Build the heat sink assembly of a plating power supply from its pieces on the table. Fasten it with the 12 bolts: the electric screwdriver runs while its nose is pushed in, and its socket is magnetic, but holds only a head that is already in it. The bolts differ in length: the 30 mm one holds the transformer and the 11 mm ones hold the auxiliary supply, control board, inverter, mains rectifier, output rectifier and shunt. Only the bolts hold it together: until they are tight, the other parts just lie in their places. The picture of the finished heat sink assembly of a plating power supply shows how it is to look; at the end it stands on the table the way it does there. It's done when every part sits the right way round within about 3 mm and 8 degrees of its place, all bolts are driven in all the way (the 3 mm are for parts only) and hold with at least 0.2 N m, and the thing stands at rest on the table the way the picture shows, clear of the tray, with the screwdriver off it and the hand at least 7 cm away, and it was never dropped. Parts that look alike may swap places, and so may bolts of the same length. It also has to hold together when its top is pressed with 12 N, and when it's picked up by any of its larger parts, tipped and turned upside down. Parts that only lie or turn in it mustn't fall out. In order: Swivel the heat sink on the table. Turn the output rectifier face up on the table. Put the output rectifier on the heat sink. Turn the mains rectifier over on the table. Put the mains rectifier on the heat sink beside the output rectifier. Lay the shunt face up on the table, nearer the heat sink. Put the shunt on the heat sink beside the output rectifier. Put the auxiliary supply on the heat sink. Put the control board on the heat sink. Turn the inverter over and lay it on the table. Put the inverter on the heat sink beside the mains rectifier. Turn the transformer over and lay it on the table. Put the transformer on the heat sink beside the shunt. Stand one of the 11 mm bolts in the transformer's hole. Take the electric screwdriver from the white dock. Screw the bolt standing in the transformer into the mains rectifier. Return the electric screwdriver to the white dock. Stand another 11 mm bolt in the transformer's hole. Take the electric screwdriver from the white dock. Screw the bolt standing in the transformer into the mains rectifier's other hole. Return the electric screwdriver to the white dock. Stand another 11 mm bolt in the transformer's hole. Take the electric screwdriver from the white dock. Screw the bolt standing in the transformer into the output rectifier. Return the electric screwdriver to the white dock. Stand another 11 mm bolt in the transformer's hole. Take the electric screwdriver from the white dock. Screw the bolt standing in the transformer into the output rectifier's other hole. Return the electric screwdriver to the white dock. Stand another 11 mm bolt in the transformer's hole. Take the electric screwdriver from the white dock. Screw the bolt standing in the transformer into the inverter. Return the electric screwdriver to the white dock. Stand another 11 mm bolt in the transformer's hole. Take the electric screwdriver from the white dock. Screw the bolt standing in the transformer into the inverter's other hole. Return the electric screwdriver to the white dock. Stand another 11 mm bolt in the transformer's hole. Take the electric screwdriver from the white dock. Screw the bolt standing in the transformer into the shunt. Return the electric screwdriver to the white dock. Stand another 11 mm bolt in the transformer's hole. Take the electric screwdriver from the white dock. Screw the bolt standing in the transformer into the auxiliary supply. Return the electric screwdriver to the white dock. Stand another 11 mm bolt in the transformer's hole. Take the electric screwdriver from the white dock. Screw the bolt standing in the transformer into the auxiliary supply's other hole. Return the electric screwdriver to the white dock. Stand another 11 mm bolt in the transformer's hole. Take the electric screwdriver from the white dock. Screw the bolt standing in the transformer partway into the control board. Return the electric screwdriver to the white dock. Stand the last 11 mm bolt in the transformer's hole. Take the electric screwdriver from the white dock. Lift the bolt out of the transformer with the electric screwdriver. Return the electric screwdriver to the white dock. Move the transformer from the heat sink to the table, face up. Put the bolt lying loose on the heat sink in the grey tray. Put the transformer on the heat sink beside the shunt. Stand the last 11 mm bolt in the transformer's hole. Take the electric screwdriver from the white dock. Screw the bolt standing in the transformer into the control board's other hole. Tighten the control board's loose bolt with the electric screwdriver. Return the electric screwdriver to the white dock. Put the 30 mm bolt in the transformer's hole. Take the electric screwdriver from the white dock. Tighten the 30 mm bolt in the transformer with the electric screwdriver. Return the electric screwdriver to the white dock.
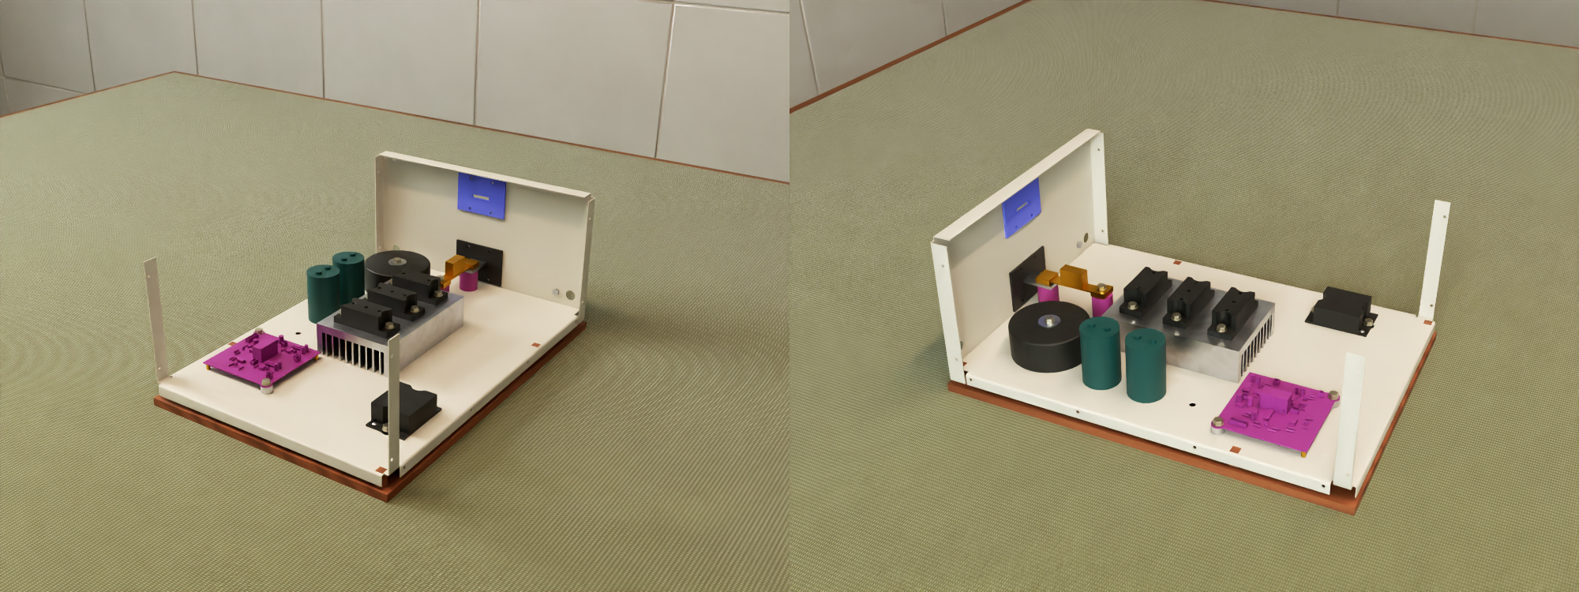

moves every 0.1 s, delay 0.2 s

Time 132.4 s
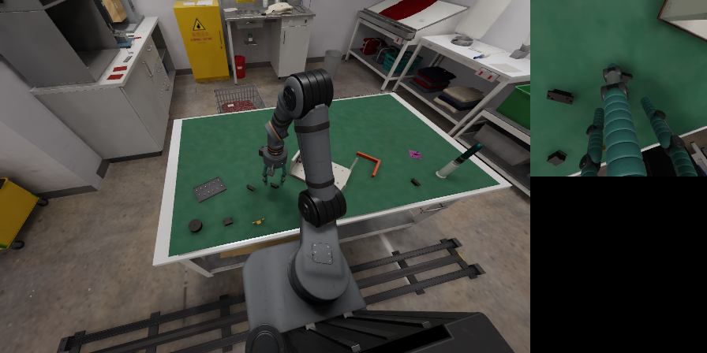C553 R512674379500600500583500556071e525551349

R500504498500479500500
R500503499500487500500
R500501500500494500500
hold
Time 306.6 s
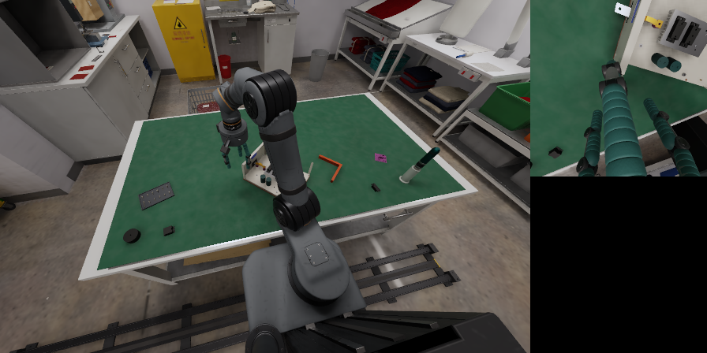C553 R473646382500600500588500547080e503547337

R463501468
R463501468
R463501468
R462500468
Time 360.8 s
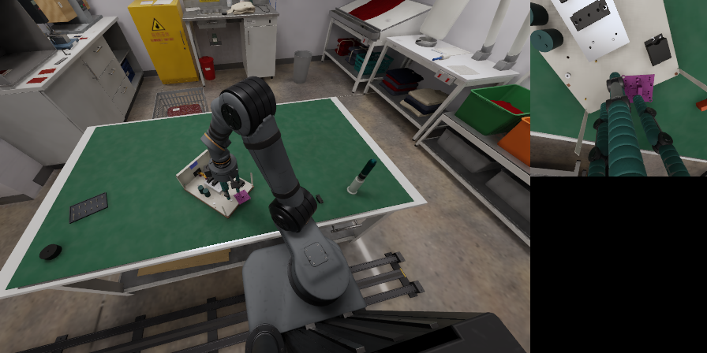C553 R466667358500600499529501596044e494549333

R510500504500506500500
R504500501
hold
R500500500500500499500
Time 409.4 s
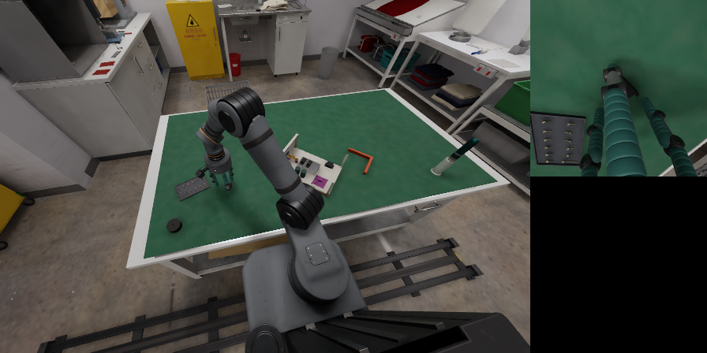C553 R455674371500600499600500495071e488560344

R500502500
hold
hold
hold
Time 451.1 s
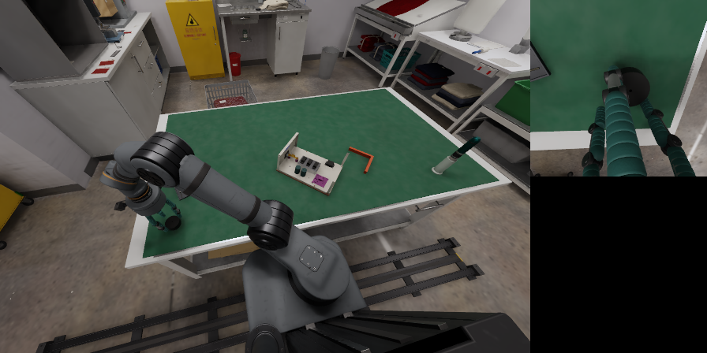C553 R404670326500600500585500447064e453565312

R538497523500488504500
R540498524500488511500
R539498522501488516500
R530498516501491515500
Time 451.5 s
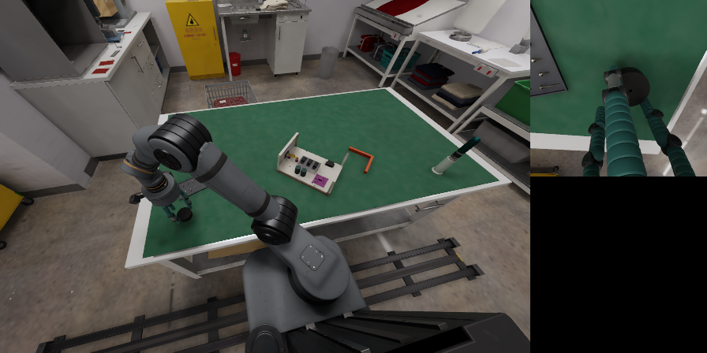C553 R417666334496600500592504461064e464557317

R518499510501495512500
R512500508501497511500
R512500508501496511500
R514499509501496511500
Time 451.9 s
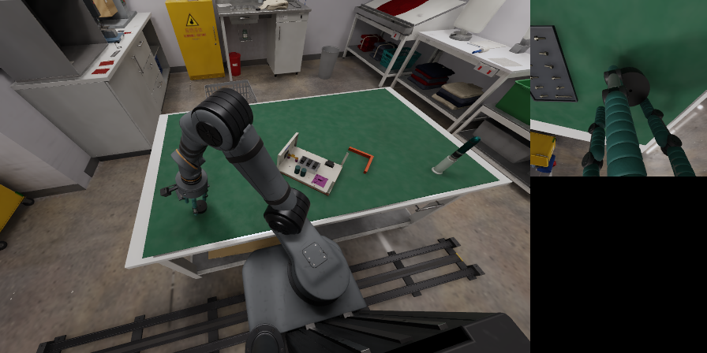C553 R430666341474597501593525474064e484550324

R513498509501496511500
R512498508501497511500
R511498506500497512500
R510498505500497512500e540519497
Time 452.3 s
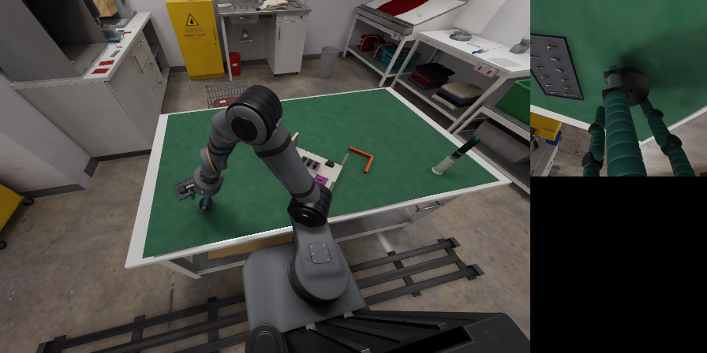C553 R436666345459591502589541480064e499552329

R510497504501497512500
R509498506502497511500
R510497506502496512500
R511498507501496513500e526518495
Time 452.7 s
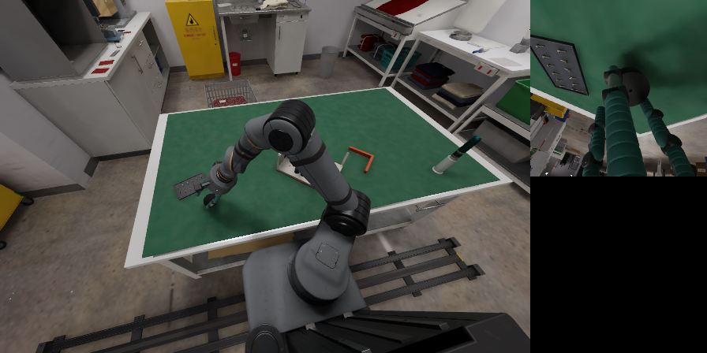C553 R441665348444583503582555484064e517559328

R515498509502496518500e526520498
R518497513504497522500
R520496515505497525500e528532509
R519497517504497529500e525541524
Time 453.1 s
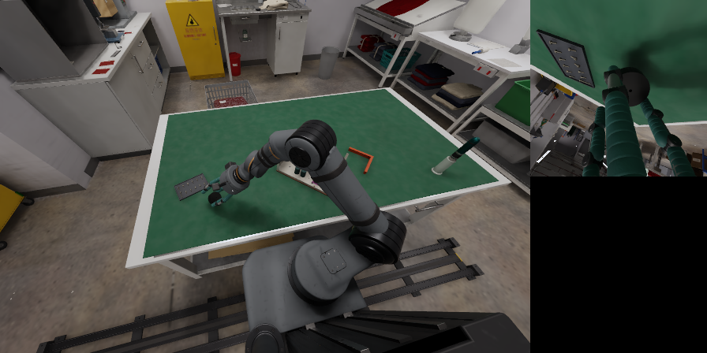C553 R446666351429570502570571490064e529570325

R518496522503498534500e522554537
R515496521503499532500e515557539
R509500517502500526500
R502505510500500516500
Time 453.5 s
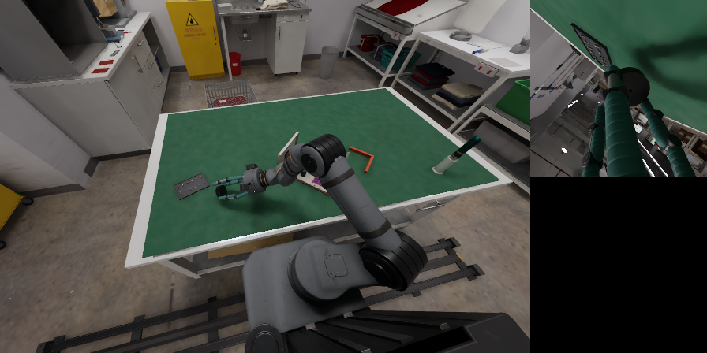C553 R455662359406535504534594498064e539585333

R500508504500500508500
R499506501500500503500
R499505500
hold
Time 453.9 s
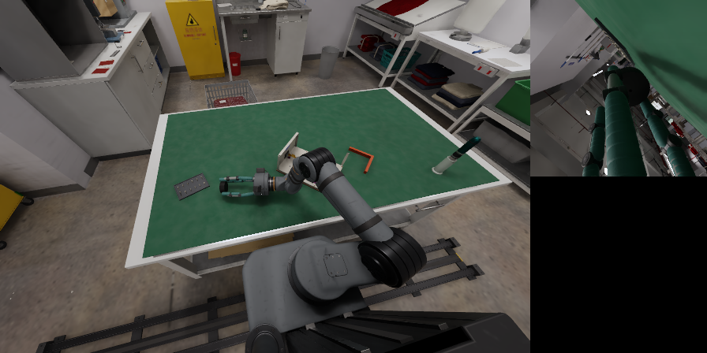C553 R457665364400509504509600500064e541604341

hold
hold
hold
hold
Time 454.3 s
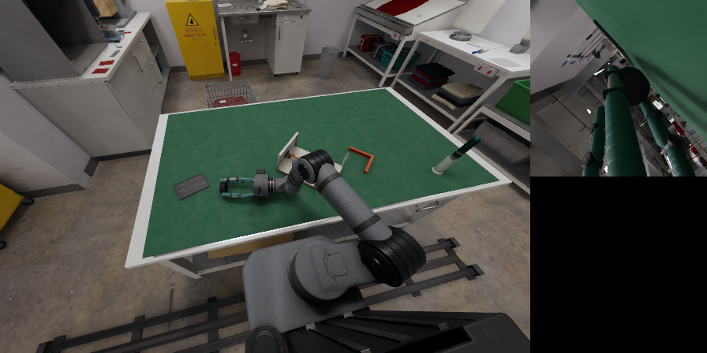C553 R457666365400508504508600500064e541606342

hold
R500501500
R500502500
R500502501
R500502501
R500502500
R500502499
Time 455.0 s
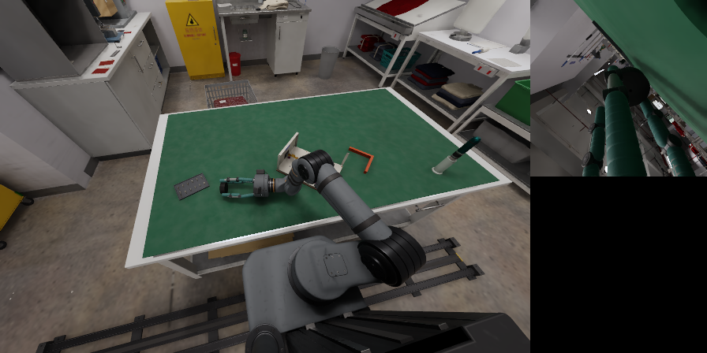C553 R457667365400508504508600500064e541606342

R500502499
R500503499
R500500500500500500500
hold
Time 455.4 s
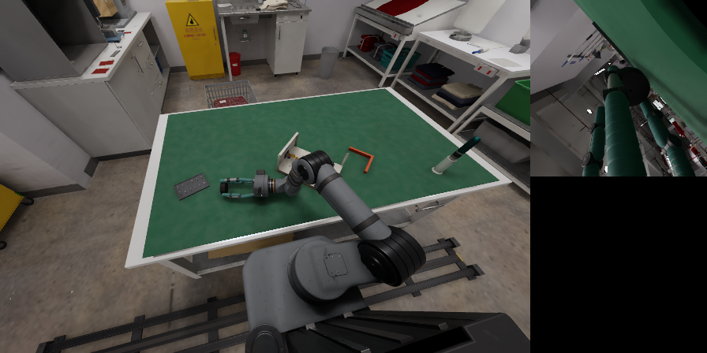C553 R457667365400508504508600500064e541607342

hold
hold
hold
hold
hold
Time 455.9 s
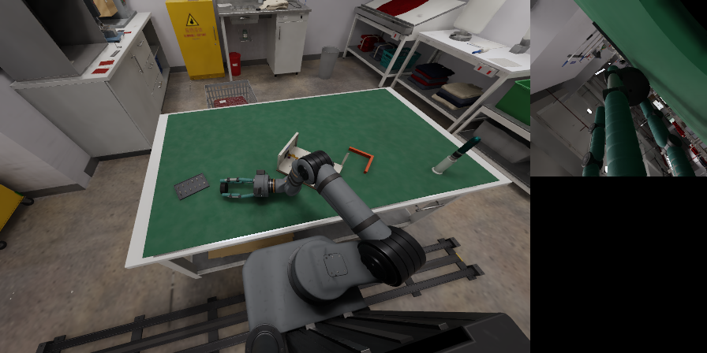C553 R457667365400508504508600500064e541607342

R500500500500500500514
R500500499500500500510
hold
hold
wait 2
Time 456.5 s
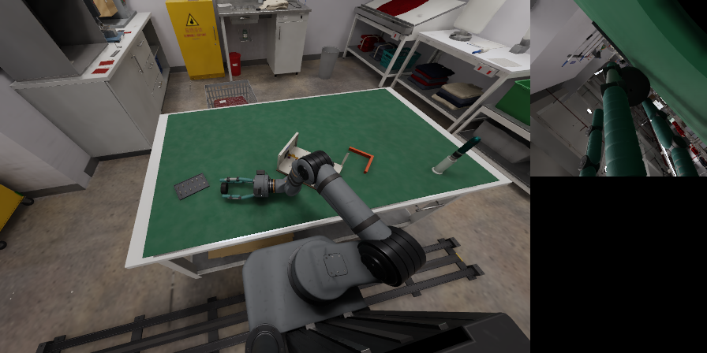C553 R457667364400508504508600500074e541607342

R500499500
R500498500
R500496500
R500493500
R500489500500500499500e499486503
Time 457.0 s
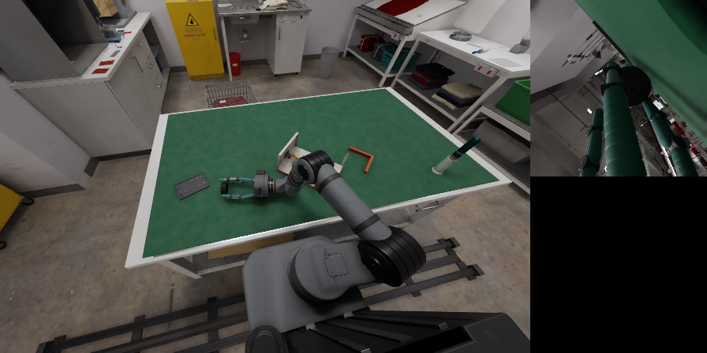C553 R457667364400508504508600500074e541607342

R499487500499500496500
R497486501499500492505
R496490500500499485500
R495493499500499479500
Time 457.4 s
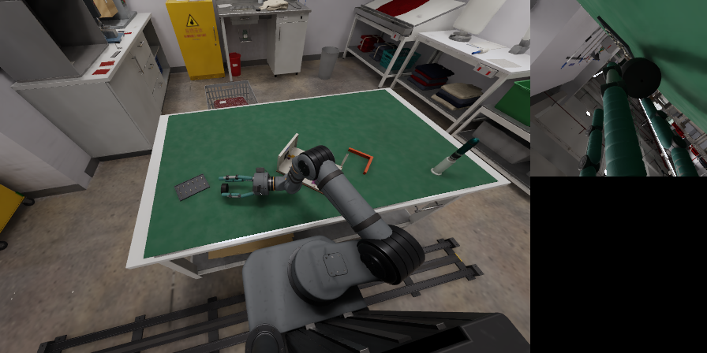C553 R457664365401510504510599499074e541602342

R494498500499500473500
R494500500498500469500
R494500500498500469500
R495500501499500470500
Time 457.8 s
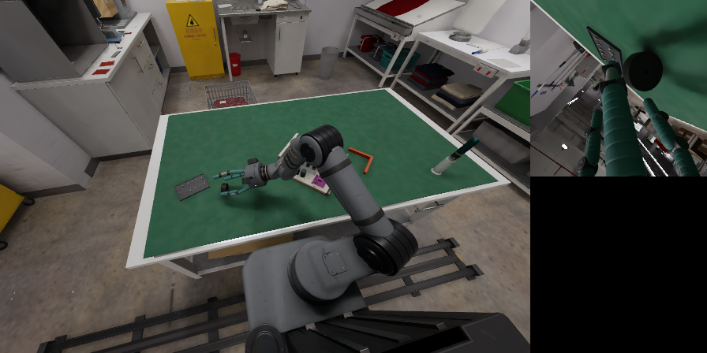C553 R454661364408539503539592499079e538580339

R496500501500500473500
R496499502500501477500e472472500
R495499501500501479500e469478501
R496499501500500480500e463479502
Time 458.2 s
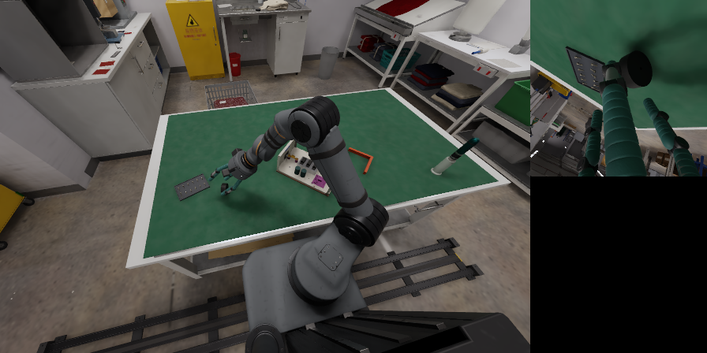C553 R452661364436577501577564497079e529561336

R495501500500500481500
R495501499499500480500
R497499498499500479500
R499500499500500476500
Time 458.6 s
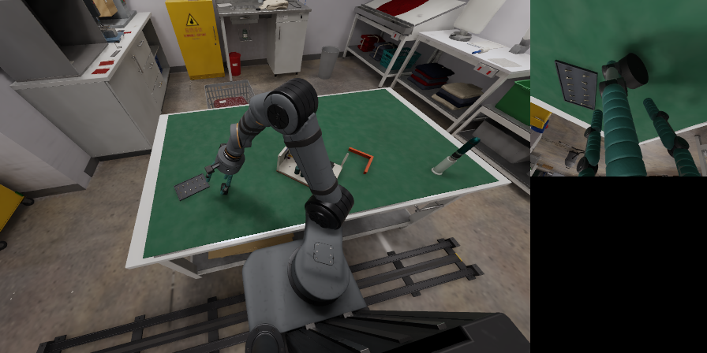C553 R451660364460592500592540496079e515552337

R499500501500500475500
R500500502500500479500
R501500501501500486500
R502500501
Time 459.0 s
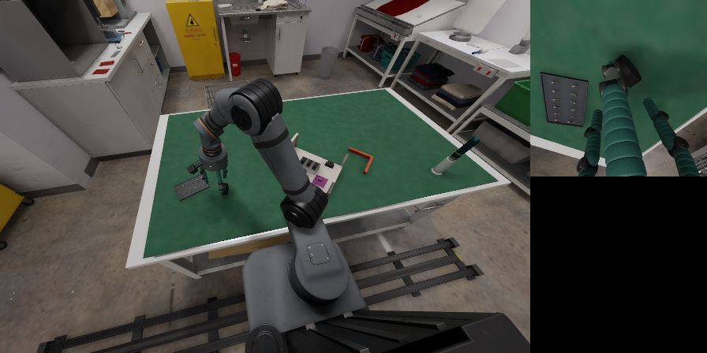C553 R450659364491600499600509496079e497551336

hold
hold
hold
hold
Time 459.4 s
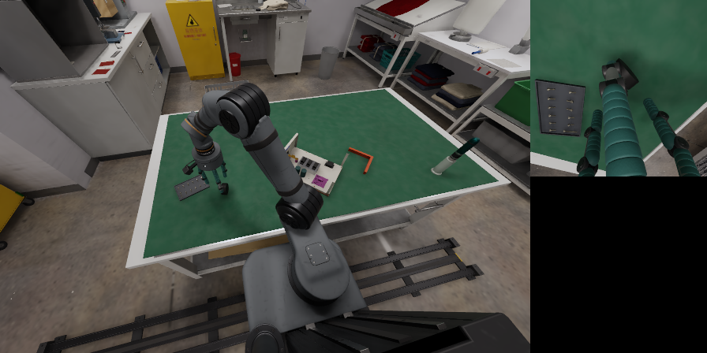C553 R450659364500600500600500496079e490553336

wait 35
R500501500
R500503500
R499505501
R499506502
R500506502
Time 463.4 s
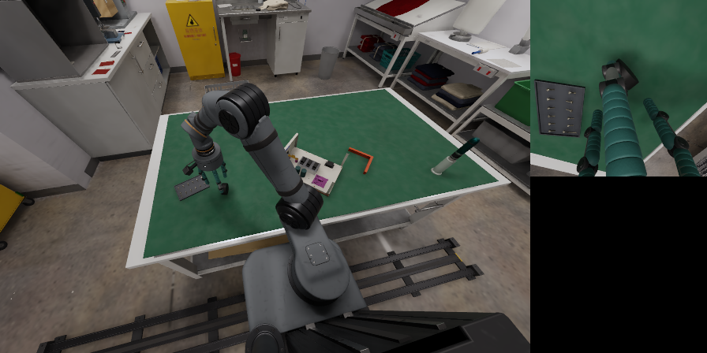C553 R450660364500600500600500496079e490554336

R500506501
R500505501
hold
hold
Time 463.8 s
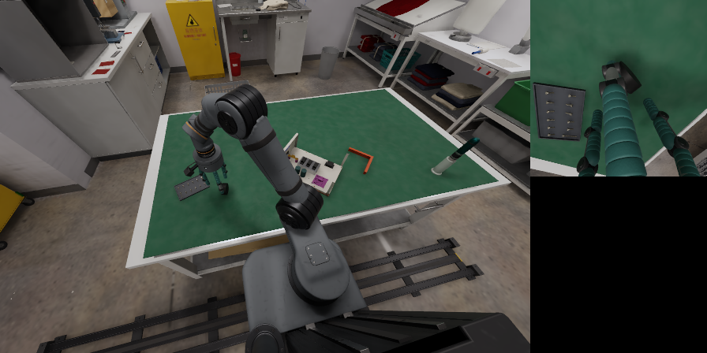C553 R450663365500600500600500496079e489555337

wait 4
R500501500
R500505500
R500509500
R500514500500501500500
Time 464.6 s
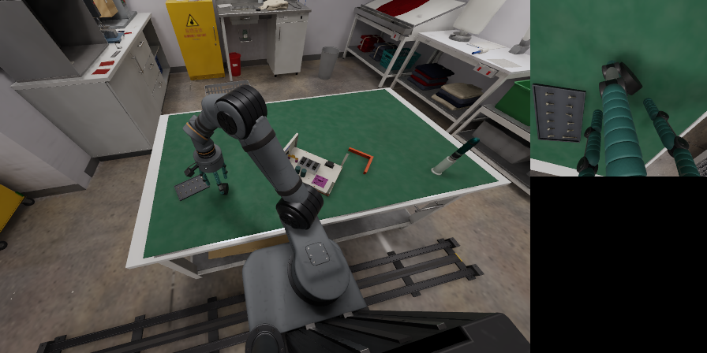C553 R450663365500600500600500496079e489555337

R500516500
R500515500
R500511500
R500506500
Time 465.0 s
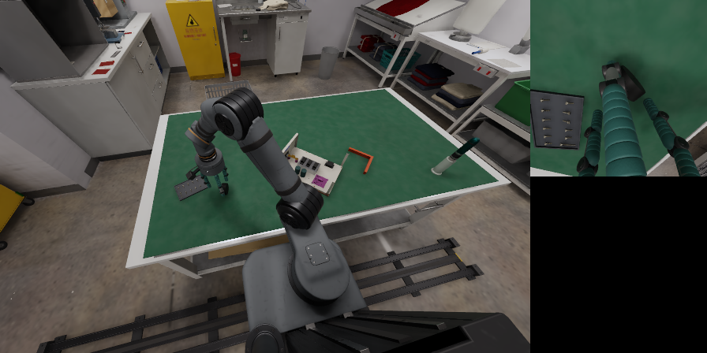C553 R450669365500600500600500495079e487558339

R500504500500500500477
hold
R500501501
hold
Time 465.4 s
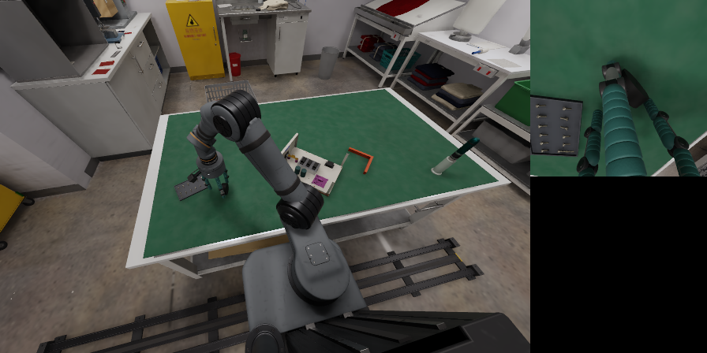C553 R450672365500600500600500495079e485559340

hold
hold
hold
hold
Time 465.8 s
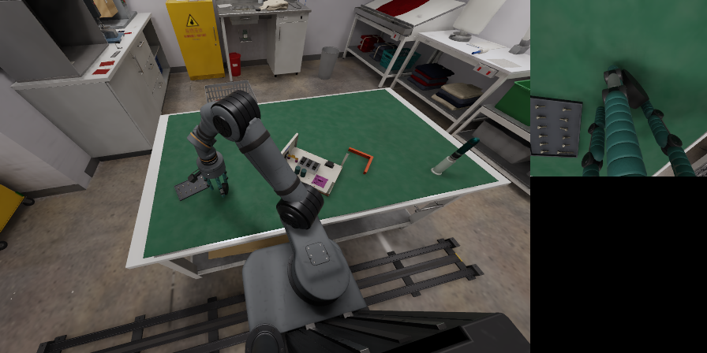C553 R450673365500600499600500495065e485559340

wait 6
R500500500
R500497500
R501493500
R503488499
R506485499499500502500
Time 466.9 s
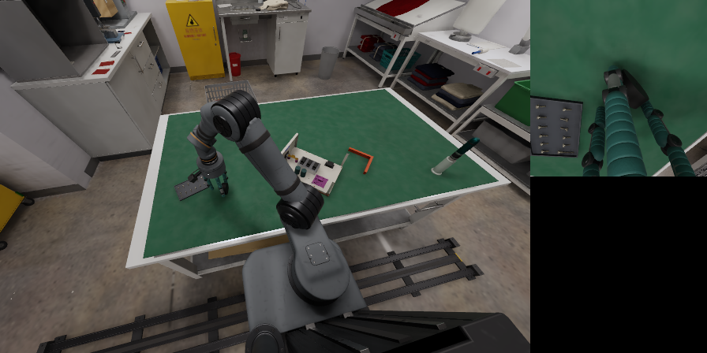C553 R450672365500600500600500495064e486559340

R510487499500500508500
R515490499500500514500
R514494500500500518500
R510497500500499520500e546496503
